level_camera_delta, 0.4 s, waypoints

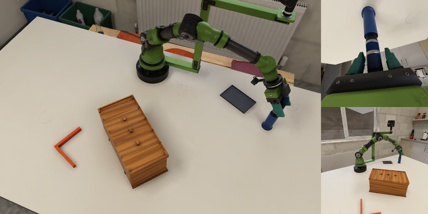R 505 862 606, 50 79 -35, 59 -1 81, 58. Camera 1014, 1 82 58, 100 -1 0

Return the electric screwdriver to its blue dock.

R479467515500500500500
